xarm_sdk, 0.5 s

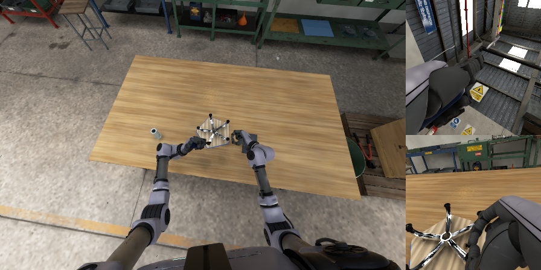R 471 -214 115, 20 65 -73, 96 -29 1, 0, tips 15 40 108, 21 51 109, 5 44 67, -12 42 60, -27 39 54. L 365 -32 301, -62 -71 34, -71 31 -63, 0, tips 66 -94 79, 21 -43 76, 5 -41 74, -11 -38 72, -28 -44 73. Base. Camera 215 -7 890, 36 -4 -93, -12 -99 0
right.set_servo_cartesian([470.7, -214.1, 115.0, 179.6, -42.8, 73.3])
right.set_gripper_position(0)
right.move_thumb(15.3, 40.0, 108.0)
right.move_index(21.2, 51.5, 109.4)
right.move_middle(5.0, 43.9, 66.8)
right.move_ring(-11.6, 41.6, 59.8)
right.move_little(-27.4, 38.8, 53.9)
left.set_servo_cartesian([364.7, -31.5, 300.5, -61.4, -44.2, 118.1])
left.set_gripper_position(0)
left.move_thumb(66.5, -94.2, 79.3)
left.move_index(21.5, -43.4, 75.7)
left.move_middle(5.0, -41.1, 74.2)
left.move_ring(-11.0, -37.7, 71.8)
left.move_little(-28.2, -44.4, 73.3)
base.move(0.0, 0.0, 0.0)

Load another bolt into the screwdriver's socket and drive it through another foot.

right.set_servo_cartesian([473.8, -136.3, 107.6, 179.1, -63.0, 73.8])
right.move_thumb(16.8, 42.9, 106.9)
right.move_index(21.3, 47.0, 106.7)
right.move_middle(5.0, 43.7, 66.3)
right.move_ring(-11.6, 41.6, 59.9)
right.move_little(-27.7, 38.9, 53.5)
left.set_servo_cartesian([364.7, -31.6, 301.0, -61.8, -44.1, 118.4])
left.move_thumb(64.3, -95.4, 79.5)
left.move_index(21.6, -44.3, 72.4)
left.move_middle(5.0, -42.3, 70.0)
left.move_ring(-11.0, -39.5, 67.6)
left.move_little(-28.5, -45.0, 72.1)
base.move(0.2, 0.0, 0.0)
